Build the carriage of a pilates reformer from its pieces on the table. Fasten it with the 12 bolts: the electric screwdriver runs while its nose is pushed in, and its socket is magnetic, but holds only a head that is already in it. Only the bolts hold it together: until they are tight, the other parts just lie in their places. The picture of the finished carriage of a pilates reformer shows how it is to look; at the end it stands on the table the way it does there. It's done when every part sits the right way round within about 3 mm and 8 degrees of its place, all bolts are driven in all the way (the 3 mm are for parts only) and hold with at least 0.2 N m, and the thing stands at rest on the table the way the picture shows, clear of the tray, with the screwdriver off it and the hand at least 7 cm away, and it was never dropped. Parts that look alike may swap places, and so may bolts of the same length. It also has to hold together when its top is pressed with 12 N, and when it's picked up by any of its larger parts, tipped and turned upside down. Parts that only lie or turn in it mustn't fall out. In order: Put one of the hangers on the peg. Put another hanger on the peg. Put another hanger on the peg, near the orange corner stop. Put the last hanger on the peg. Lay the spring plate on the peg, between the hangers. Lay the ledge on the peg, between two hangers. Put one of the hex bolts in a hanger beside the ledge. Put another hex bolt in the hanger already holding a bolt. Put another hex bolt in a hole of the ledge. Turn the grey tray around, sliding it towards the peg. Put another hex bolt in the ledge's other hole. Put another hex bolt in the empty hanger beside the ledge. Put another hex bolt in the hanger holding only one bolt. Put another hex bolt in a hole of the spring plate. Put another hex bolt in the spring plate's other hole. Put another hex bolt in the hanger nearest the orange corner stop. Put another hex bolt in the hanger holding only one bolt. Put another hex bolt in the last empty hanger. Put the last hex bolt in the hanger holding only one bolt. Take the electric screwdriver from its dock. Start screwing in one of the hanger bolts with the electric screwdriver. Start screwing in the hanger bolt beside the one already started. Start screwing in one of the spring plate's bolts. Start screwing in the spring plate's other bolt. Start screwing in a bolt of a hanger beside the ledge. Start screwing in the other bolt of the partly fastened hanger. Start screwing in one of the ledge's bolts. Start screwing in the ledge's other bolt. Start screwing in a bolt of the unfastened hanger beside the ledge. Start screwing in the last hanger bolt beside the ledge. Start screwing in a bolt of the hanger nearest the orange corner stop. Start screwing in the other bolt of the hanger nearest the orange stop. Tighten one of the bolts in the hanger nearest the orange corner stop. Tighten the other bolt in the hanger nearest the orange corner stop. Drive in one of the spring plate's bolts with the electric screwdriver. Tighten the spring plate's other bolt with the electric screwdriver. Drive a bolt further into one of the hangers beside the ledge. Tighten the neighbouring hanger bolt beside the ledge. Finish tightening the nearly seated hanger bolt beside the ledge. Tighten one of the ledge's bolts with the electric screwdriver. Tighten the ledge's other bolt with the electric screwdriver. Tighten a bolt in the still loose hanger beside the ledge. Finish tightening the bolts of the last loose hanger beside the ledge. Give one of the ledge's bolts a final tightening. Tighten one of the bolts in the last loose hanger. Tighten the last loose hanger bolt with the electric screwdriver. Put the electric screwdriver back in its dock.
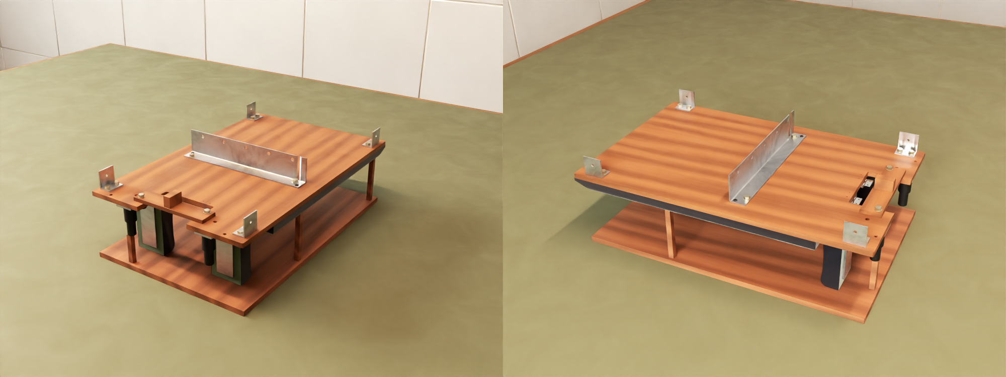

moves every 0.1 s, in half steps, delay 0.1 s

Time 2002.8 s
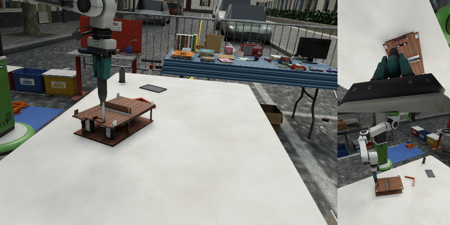C521 R445561490498600497419500559032e367491512

hold
hold
R500496500500500502500
hold
R498498500
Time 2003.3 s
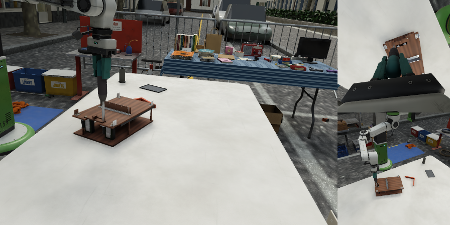C521 R445561490498600497419500559032e367491512

hold
hold
hold
hold
hold
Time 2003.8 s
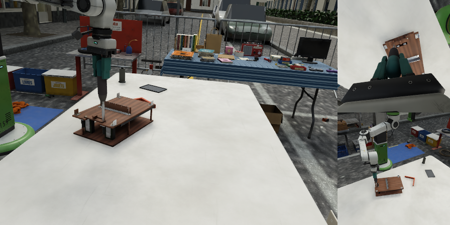C521 R445561490499600497419501559032e367491512

hold
R500498500
R500500500
R500506500
R500510500
